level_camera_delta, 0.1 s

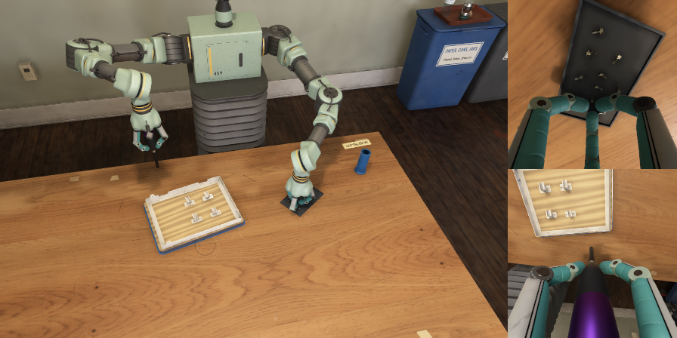R -328 902 953, 0 100 1, -98 0 18, 25, tips 0 -21 144, 17 10 144, -17 10 144. L 179 1157 905, 0 100 1, 99 0 11, 12, tips 0 14 133, 12 -7 132, -12 -7 133. Base. Camera 1165, 1 73 68, 100 -2 0

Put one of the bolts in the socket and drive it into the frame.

R500499500500500500485t501521489i468481474m531485477 L500507499500500500501t500501500i500500500m500500500 B500500500
